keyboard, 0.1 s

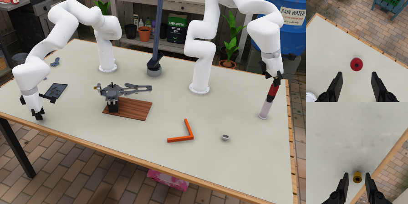R -595 838 917, 1 100 0, 15 0 -99, 37. L 574 627 938, 38 92 6, 17 -1 -99, 62. Camera 881, 0 64 77, 100 0 0

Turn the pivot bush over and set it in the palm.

R> f1
